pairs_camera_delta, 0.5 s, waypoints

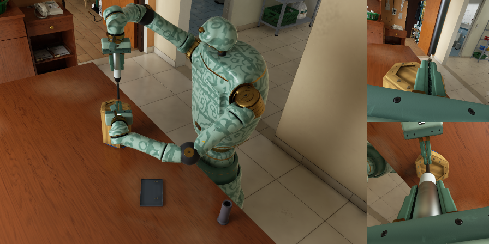R -276 -230 1370, -9 78 62, -96 9 -25, 31. L -290 -78 1475, -17 -63 76, 98 -4 19, 2. Base. Camera 1133, 9 -78 -62

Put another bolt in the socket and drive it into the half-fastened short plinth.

R: position x=+0 y=-1 z=-1 grip=-31 | L: position x=+2 y=-10 z=-6 grip=+3
